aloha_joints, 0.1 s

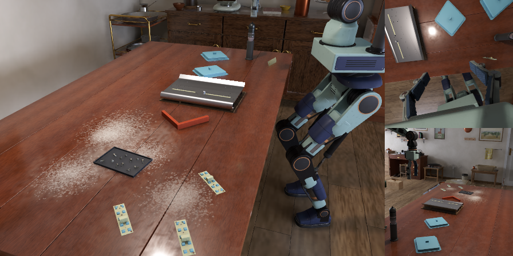R joints -11 0 -22 113 0 67 0, 392 -70 316, 0 0 -100, -19 -98 0, 116. Torso joints 330. Base. Camera 632 1401 554, 2 -87 -49, -100 -2 0
[-0.195, 0.001, -0.390, 1.978, 0.005, 1.163, 0.005, 0.84, 0.330, 0.000, 0.000, 0.000]

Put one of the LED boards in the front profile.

[-0.132, 0.007, -0.445, 2.050, 0.006, 1.086, -0.053, 0.84, 0.330, 0.000, 0.000, 0.000]
